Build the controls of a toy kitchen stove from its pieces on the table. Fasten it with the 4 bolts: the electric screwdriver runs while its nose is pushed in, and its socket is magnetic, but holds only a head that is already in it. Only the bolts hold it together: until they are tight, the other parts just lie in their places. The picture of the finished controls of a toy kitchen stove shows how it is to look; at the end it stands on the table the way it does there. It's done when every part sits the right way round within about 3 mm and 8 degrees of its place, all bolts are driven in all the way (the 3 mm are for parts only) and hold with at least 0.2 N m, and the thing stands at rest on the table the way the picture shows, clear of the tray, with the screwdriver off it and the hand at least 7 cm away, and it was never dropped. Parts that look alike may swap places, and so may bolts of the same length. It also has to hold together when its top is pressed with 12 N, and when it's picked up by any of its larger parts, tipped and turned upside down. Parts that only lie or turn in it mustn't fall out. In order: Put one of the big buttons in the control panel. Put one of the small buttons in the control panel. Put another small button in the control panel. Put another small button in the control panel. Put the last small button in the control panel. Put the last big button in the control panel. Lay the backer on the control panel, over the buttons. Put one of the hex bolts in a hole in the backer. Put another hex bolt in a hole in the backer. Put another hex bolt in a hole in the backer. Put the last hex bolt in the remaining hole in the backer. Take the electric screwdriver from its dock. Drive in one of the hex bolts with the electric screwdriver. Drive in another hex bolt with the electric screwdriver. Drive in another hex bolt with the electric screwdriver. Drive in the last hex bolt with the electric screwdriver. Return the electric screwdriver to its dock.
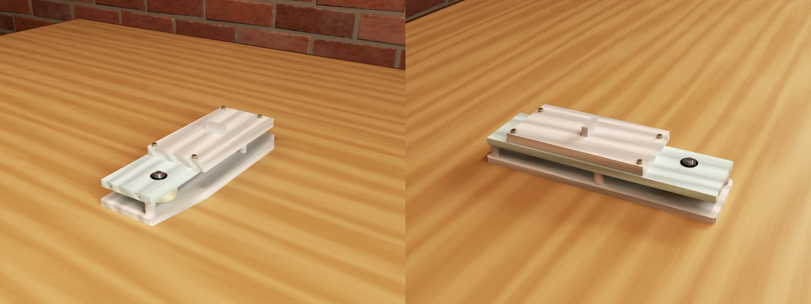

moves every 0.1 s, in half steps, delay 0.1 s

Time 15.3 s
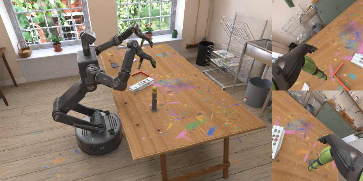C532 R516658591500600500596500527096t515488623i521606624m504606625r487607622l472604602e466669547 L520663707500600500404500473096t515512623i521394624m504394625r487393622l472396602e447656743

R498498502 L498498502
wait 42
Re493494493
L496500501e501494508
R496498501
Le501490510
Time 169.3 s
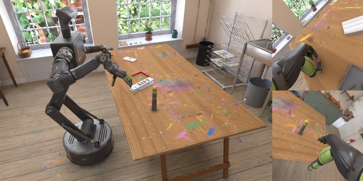C532 R472658527500600500600500501096t515488623i521606624m504606625r487607622l472604602e385629487 L414734801512599498486500401011t518472607i518436608m507455564r490458557l478459552e345675730

L526454455501510504500i502512494e487486504
L541454437500514502500r500499499
L549460422500514502500
L552466414499514504500r500500499
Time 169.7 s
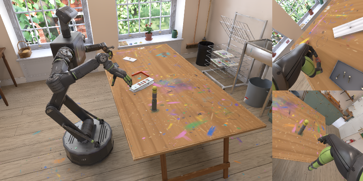C532 R472658527500600500600500501096t515488623i521606624m504606625r487607622l472604602e385629487 L421725790510599498478501402011t518472607i518437608m507455563r490457556l478459551e342673731

L554470414499514504500l500499499e511502506
L554476414499514504500
L554480414499512504500
L556482415500512502500
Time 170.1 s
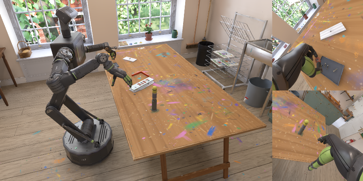C532 R472658527500600500600500501096t515488623i521606624m504606625r487607622l472604602e385629487 L432720772507600498469500405011t518472607i518437608m507455563r490457556l478458551e345674731

L556484413500512502500
L554484412500512502500e545508508
L554484412500512502500
L554486412501512504500
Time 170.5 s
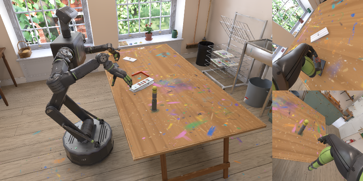C532 R472658527500600500600500501096t515488623i521606624m504606625r487607622l472604602e385629487 L444716753505600498461500408011t518472607i518437608m507455563r490457556l478458551e353677732

L556490413499510504500
L556492413500510502500
L554492410500512502500
L552492410502512502500
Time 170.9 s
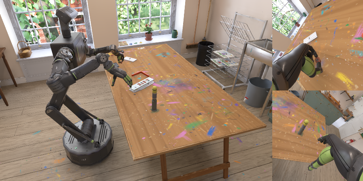C532 R472658527500600500600500501096t515488623i521606624m504606625r487607622l472604602e385629487 L456714734503600499453500412011t518472607i518437608m507455563r490457556l478458551e367681730

L552494410500512502500t499490495
L554494412500512502500
L554494412500512502500
L552496412500510502500e572512455
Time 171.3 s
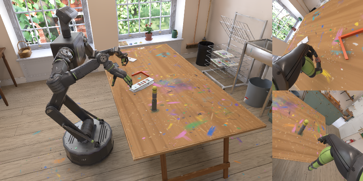C532 R472658527500600500600500501096t515488623i521606624m504606625r487607622l472604602e385629487 L468713714501600500446500416011t517472607i518437608m507455563r490457556l478458551e383686722

L552498412500510502500
L552500412502512500500
L552500412502512500500
L552500412502512502500
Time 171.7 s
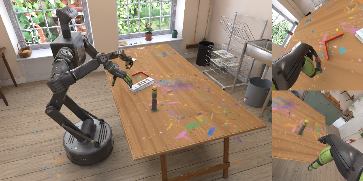C532 R472658527500600500600500501096t515488623i521606624m504606625r487607622l472604602e385629487 L479713695499600501439500421011t517472607i518437608m507455563r490457556l478458551e398689711

L552502414500512502500
L552506414500512502500
L554508412502512502500t501492495i502510495
L554510412502512500500t500496497i501507497m500500501r500500501l501501501e555480437
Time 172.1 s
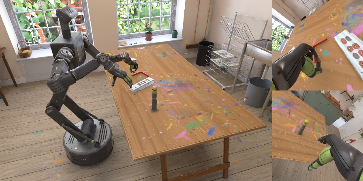C532 R472658527500600500600500501096t515488623i521606624m504606625r487607622l472604602e385629487 L491715676497600502432499426011t516472607i518437608m507455563r490457556l478458551e411688698

L551514416502514500500t500497498i501505498m500501503r500501503l501501503
L549522422502514500500m500501504r500501504l501502503
L544528429500514500500m500501504r500501503l501501503
L531530448500510500500r500501502
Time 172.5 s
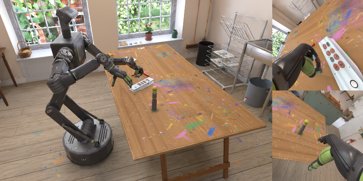C532 R472658527500600500600500501096t515488623i521606624m504606625r487607622l472604602e385629487 L502719658495600505426500433011t516472607i518436608m507456566r490458559l479460553e421684684

L519530466500506500500m500500502
L508528483r500501501l500500501
L503522494
L498512500
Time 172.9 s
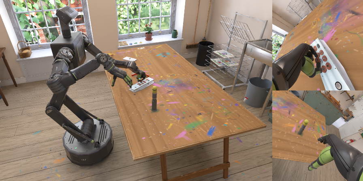C532 R472658527500600500600500501096t515488623i521606624m504606625r487607622l472604602e385629487 L506725651495600505423499436011t516472607i518436608m507456569r490459561l479460555e425682676

hold
hold
L497498504500500500500
hold
Lt501497497
